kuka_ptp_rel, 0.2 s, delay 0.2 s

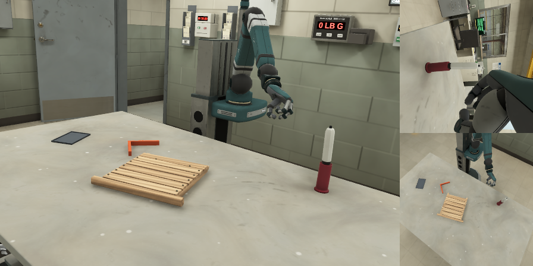R joints 45 14 119 -15 -46, 469 -431 194, 5 -67 -74, 97 -16 21, 3, tips 17 34 106, 18 61 107, 6 43 74. Torso joints 508. Base. Camera 977 -1580 501, -57 77 -29, 79 60 6

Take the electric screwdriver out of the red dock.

PTP_REL {A1 -3.95, A2 2.41, A3 -1.14, A4 -3.93, A5 -4.56}
